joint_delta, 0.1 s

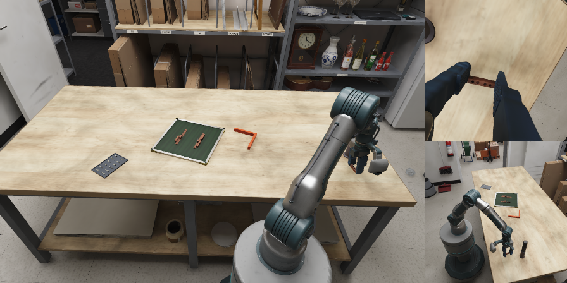R joints 42 30 101 -16 45 -132, 420 -422 47, -8 -21 -98, -98 -18 11, 45. Torso joints 11. Base. Camera -471 240 926, 77 2 -63, 3 -100 1

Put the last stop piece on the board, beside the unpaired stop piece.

R469489528417479668490 B500500500
